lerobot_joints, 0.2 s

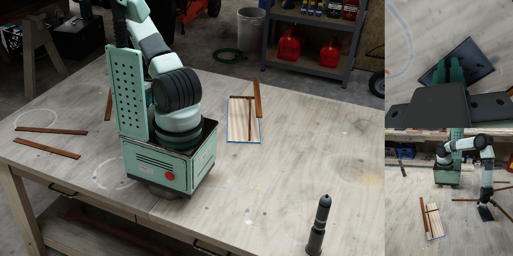R joints -58 61 -21 97 42 29 117, 370 313 36, 1 2 -100, -96 29 0, 10. Camera -927 -554 1003, 72 37 -58, 45 -89 -1
{"j1.pos": -57.6, "j2.pos": 60.9, "j3.pos": -20.8, "j4.pos": 97.0, "j5.pos": 41.8, "j6.pos": 28.9, "j7.pos": 116.5, "grip.pos": 10}

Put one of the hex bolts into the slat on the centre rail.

{"j1.pos": -57.9, "j2.pos": 61.5, "j3.pos": -21.1, "j4.pos": 95.9, "j5.pos": 41.8, "j6.pos": 29.6, "j7.pos": 117.3, "grip.pos": 11}
